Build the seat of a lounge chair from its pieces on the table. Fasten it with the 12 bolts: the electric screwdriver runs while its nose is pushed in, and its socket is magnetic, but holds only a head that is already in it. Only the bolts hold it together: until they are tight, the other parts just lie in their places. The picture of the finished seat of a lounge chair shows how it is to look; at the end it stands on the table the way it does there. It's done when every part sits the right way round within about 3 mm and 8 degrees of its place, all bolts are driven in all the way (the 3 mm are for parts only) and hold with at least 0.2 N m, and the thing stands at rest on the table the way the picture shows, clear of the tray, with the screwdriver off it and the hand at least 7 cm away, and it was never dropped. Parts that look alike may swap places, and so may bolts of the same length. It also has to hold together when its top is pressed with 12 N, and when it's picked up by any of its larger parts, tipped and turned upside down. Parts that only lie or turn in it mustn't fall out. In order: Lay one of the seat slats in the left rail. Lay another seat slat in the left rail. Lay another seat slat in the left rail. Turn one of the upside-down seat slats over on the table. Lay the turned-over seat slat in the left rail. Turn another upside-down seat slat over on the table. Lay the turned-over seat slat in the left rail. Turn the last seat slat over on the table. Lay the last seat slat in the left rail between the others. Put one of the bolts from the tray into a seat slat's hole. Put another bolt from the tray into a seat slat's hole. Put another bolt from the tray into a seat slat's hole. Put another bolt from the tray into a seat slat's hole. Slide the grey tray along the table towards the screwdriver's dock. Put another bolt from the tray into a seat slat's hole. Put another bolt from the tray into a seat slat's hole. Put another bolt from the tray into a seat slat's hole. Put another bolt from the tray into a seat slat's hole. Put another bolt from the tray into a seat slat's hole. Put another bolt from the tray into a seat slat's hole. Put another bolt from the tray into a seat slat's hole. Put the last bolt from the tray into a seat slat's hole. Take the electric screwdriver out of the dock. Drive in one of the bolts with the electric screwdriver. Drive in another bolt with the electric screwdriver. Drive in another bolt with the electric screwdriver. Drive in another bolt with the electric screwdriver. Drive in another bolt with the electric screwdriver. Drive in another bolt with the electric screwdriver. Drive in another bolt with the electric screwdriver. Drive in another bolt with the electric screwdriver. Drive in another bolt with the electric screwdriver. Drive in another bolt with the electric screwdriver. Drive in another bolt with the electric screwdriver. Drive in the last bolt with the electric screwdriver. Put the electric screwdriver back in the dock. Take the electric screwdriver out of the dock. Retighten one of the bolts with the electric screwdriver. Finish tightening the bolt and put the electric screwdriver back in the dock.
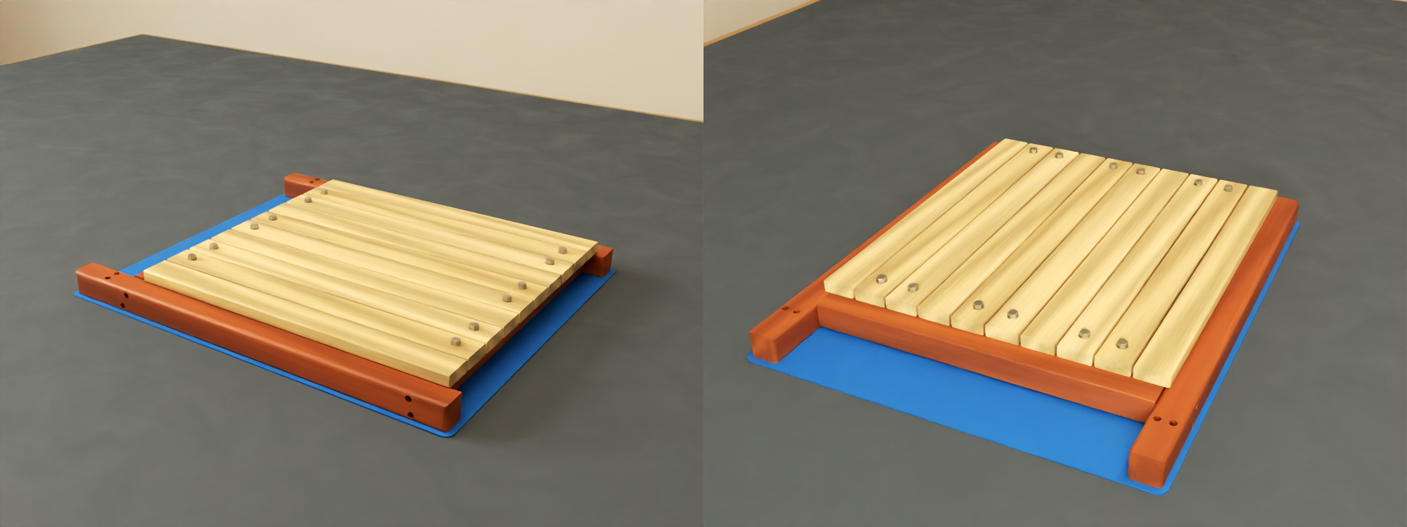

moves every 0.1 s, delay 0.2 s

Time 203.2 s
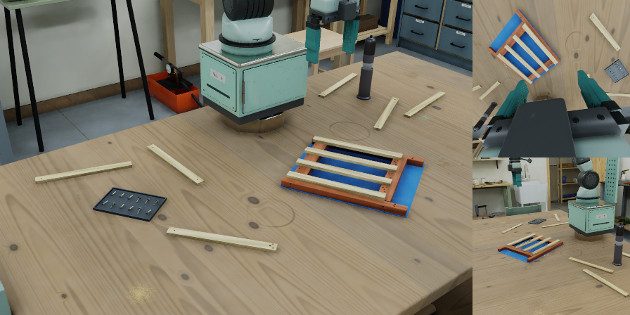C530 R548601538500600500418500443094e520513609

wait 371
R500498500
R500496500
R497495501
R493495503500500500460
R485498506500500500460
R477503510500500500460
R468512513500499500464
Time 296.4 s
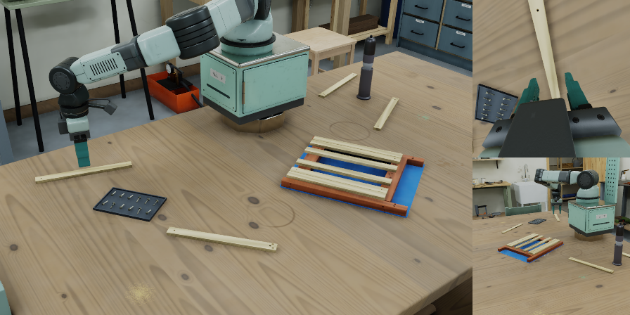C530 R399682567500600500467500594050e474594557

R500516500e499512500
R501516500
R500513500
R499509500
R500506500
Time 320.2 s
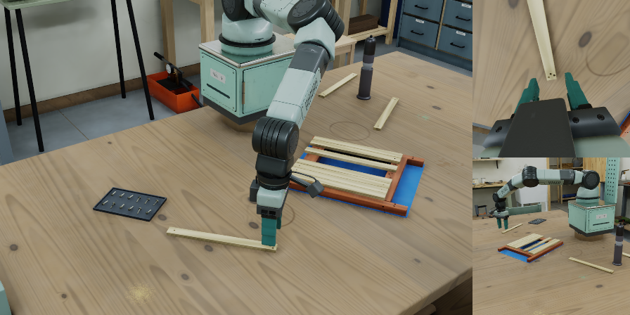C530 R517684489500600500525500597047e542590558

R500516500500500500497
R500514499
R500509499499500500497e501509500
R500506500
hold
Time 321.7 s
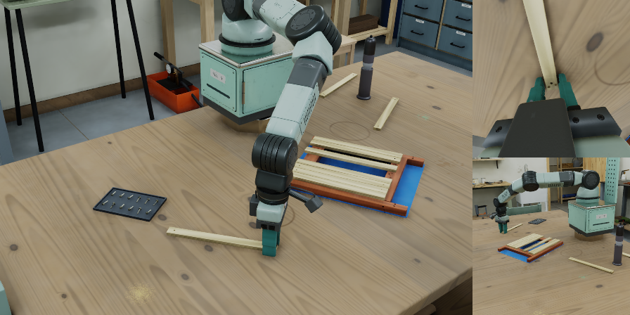C530 R517692489500600499525501597026e541596558

hold
R500500500500500500497
hold
hold
hold
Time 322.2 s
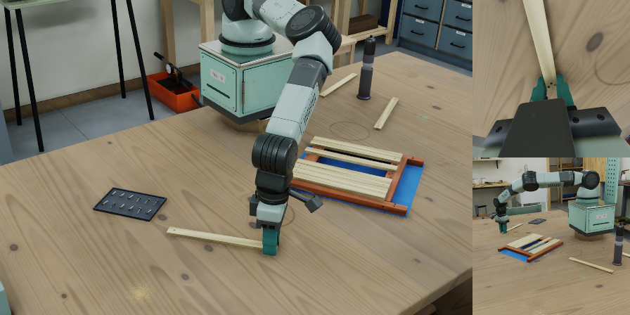C530 R517692489500600499525501597021e541596558

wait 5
R500498500
R500495500500500499500
R502487500500500497500
R504479500499500494500
R508470499497500489500
R511463499496500485500
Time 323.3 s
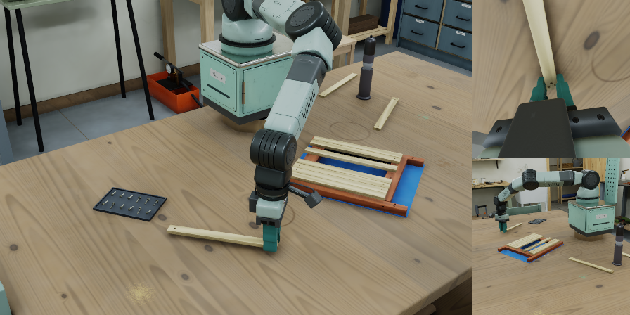C530 R518687489504600499525500597021e541591558

R513460498496500482500
R514459498496500480500e483466501
R513461498496500480500
R513462497495500481500
R513463497495500481500
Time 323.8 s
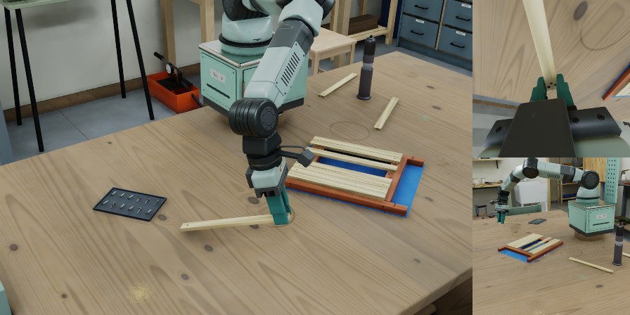C530 R524667488535593491526500597021e533573559

R513464497496500480500
R513466498496500480500
R513467498495500480500
R513469499495500480500e483490501
R513471498496500480500
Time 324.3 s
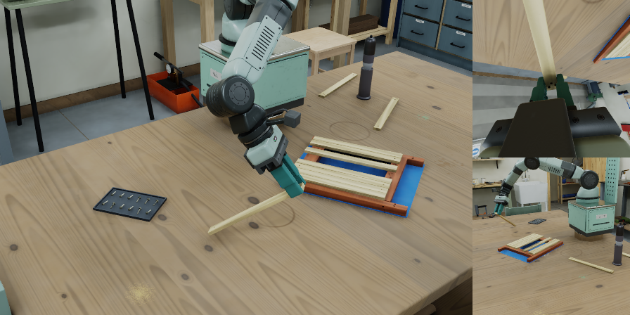C530 R531649487564575483526500597021e523562560

R513475498496500481500
R513476498495499481500
R513479499495499481500
R513480498495500480500
R514484498495500480500
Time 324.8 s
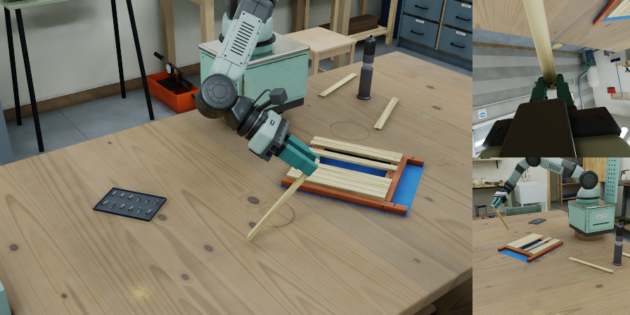C530 R537637486583550478525500597021e516560559

R513486498495500480500
R513490498496500480500
R513493498496500480500
R513497498495500481500e493525491
R512500498495500480500
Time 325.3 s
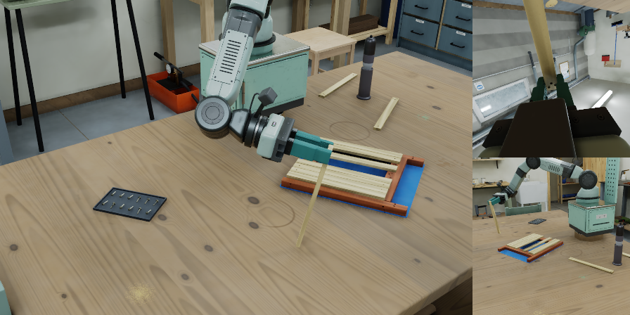C530 R544630485596513475526500597021e508567556

R512504499495500480500
R509507499496500481500
R502511501496500484500
R492514503497500488500
R481516505
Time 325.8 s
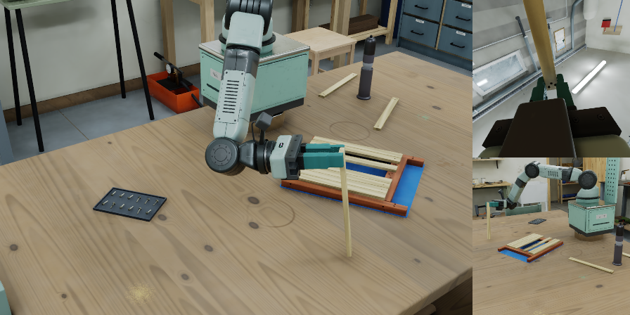C530 R549631484595482475525500597021e505580553

R474516507501500501500e478510500
R467517508502500508500
R466520508503500513500
R467521508504500517500
R469521508505500520500
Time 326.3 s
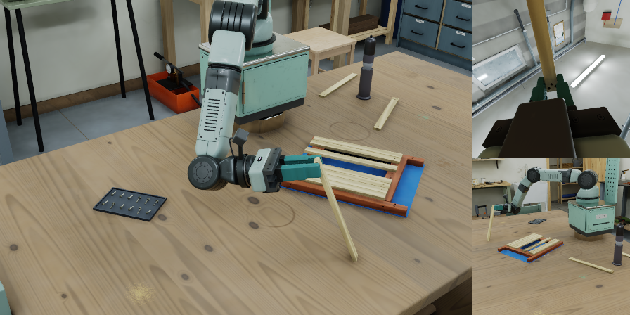C530 R536640488595482475526500597022e495588552

R472519507505500520500
R475518506504500519500
R476520505504500520500
R478521505505500520500
R478522505505500520500e511491501
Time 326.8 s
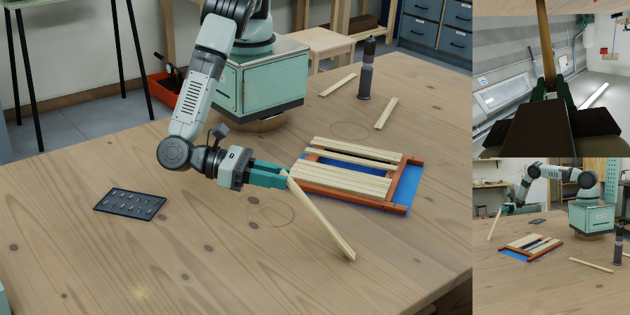C530 R523649491596514474526500597022e493581553

R479522504505500520500
R481522504505500520500
R483522504505500520500
R484523504505500520500
R485522503505500519500
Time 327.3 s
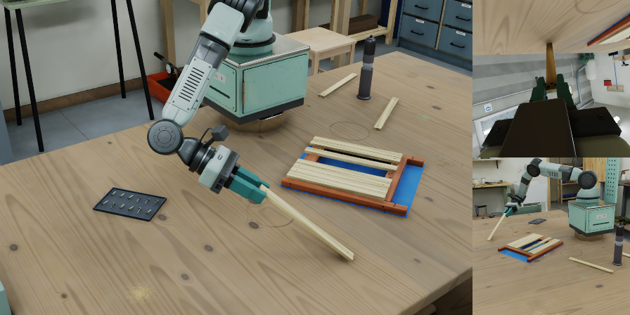C530 R512661494585548477526500597022e498577554

R487523503505500520500
R488523503505500521500
R490523503504500520500
R491523503505500519500e528506500
R493522503505500519500
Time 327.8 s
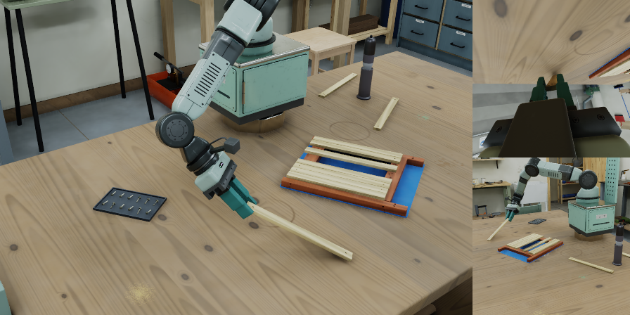C530 R504674496561578484526500597022e509576554

R494521502505500520500
R494520501504500520500
R495520501505500520500
R496518501505500519500
R497517501505500519500
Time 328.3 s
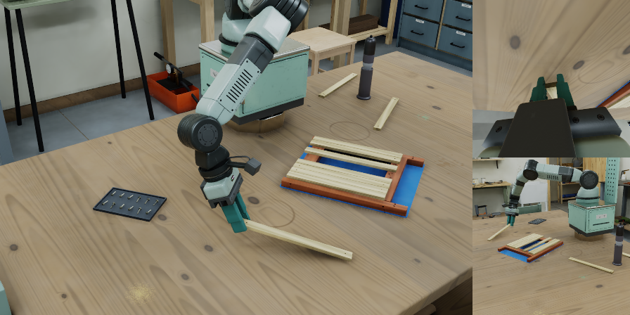C530 R501684497531595492526500597021e523581554

R498514501504500517500
R499512500503500515500
R499507499502500512500
R499506500502500508500
R500503500501500504500
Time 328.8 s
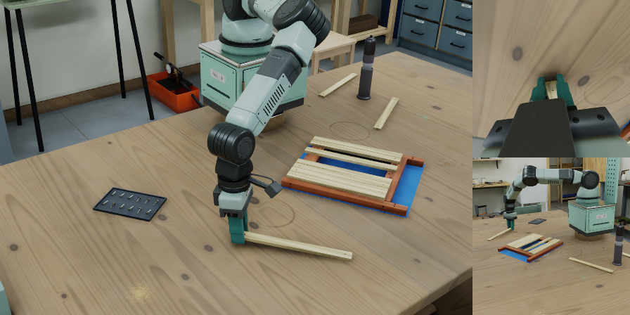C530 R500691497505600498526500597022e534588556

hold
hold
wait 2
R500500500500500500519
hold
hold
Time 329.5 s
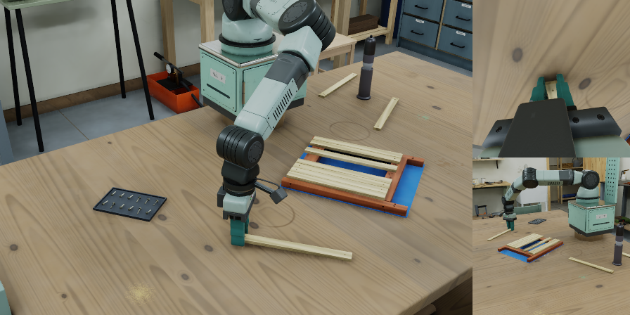C530 R500692497500600500526500597021e537591557

hold
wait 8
R500499500
R500498500
R501496500
R503492500
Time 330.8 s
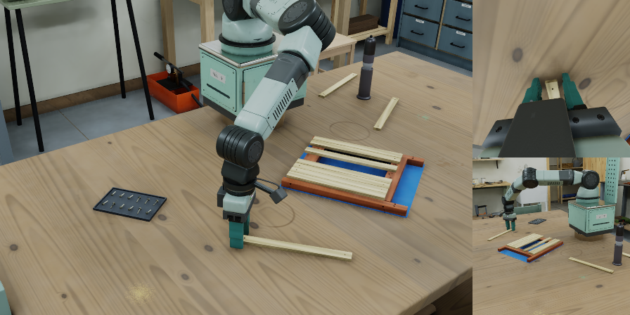C530 R500691497500600500526500597040e537591557

R506487499500500500510e507494503
R513483497
R520481495
R528480492
R533483491
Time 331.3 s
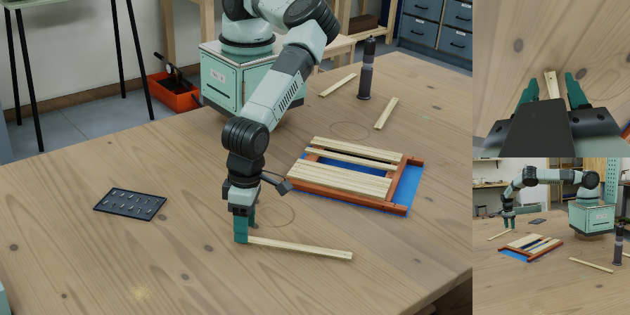C530 R504686496500600500526500597050e539589558

R538487491
R538492491
R535497492
R528503494
R520506496
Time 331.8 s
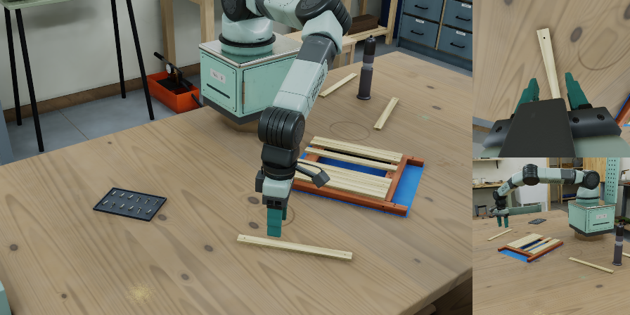C530 R523679491500600500526500597050e547587561

R512507497
R505506498
R502505499
hold
hold
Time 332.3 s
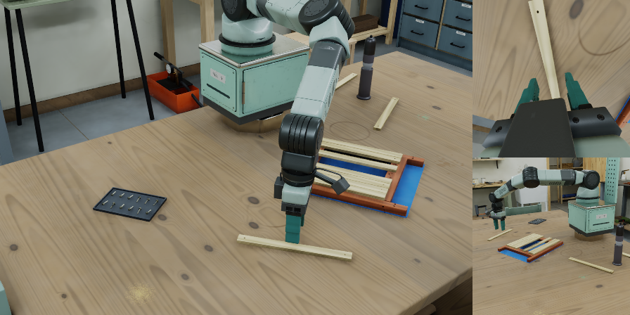C530 R529681489500600500526500597050e548590562

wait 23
R500501500500500500486
R500504500
R500509500e501509500
R499514500
R500516500
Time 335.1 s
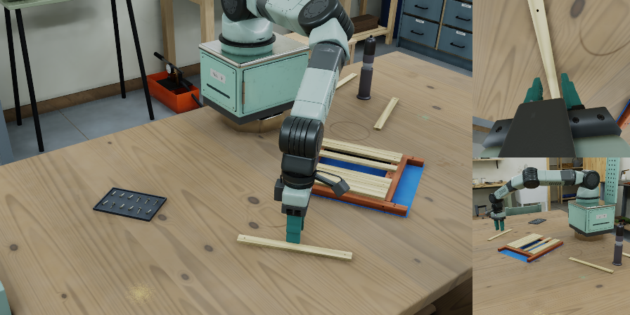C530 R529684489500600500526500597036e548592561

R499515500
R500512500
R500509500
R501505500
hold
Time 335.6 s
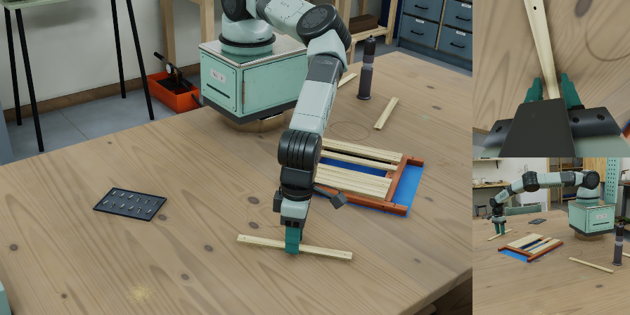C530 R529690489500600500526500597036e547596561

hold
R500500500500500500464
hold
hold
hold
hold
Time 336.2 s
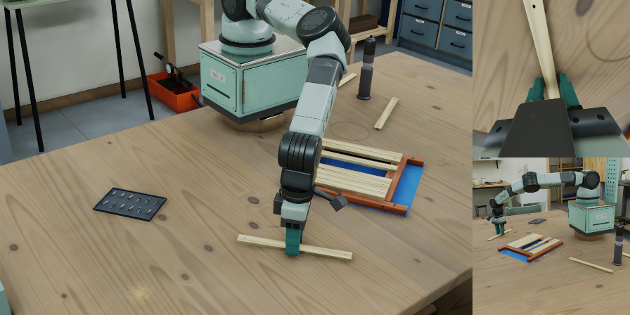C530 R529691489500600500526500597025e547597561

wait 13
R500498500
R500495500
R500492501500498500500
R501490502500495500500
R502488504500491500500
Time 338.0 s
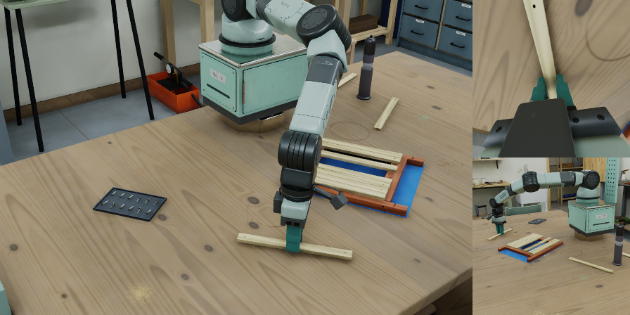C530 R529690489500600500525500597021e547596561

R504487506500487500500
R505489509500483500500
R506490511501481500500
R506491514501481501500e512487509
R507491515500480501500
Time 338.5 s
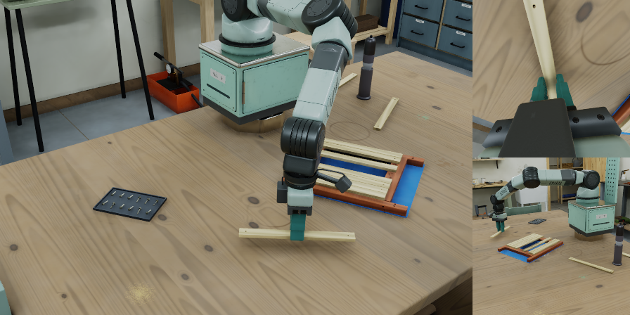C530 R531684492500600500504500600021e550590563

R509493518500480500500
R509493518500481500500
R510494519501481500500
R510493519501480501500
R511493519500480500500e512485513
